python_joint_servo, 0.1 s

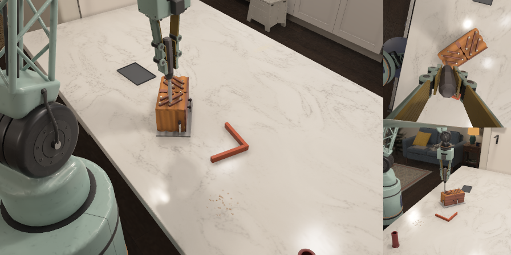R joints 13 16 135 0 28 106, 509 -111 264, 2 0 -100, 87 -49 2, 29. Torso joints 111. Base. Camera -384 -426 822, 73 20 -65, 26 -97 0
arm.servo_j([0.231, 0.276, 2.361, -0.002, 0.490, 1.854])
arm.gripper.move(0.029)
torso.move(0.111)
base.move(0.000, 0.000, 0.000)

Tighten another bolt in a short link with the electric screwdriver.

arm.servo_j([0.233, 0.279, 2.357, 0.009, 0.502, 1.843])
arm.gripper.move(0.000)
